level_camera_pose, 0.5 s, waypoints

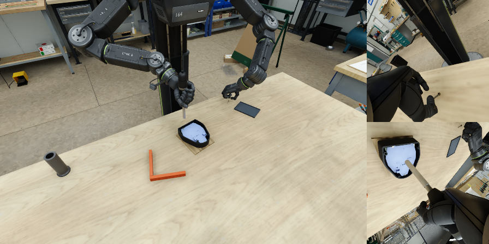R 10 406 506, 21 20 -96, 86 44 28, 0, tips 34 50 88, 16 29 61, 5 29 61, -8 26 59, -19 28 55. L 239 593 785, -1 100 1, 92 1 -39, 6, tips 15 -26 90, 15 -52 91, 5 -37 62, -8 -34 55, -18 -33 50. Base. Camera 617, -1 70 72, 100 1 0
R502601376521520404586544528000t500500500i500500500m500500500r500500500l500500500 L560648446499600501592501461006t500500500i500500500m500500500r500500500l500500500 B500500500

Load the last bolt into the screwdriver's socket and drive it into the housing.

R502601377521520404586543528000t495511495i499507481m501506480r500508479l501505483 L560649446499600501582501443006t500501500r500500499
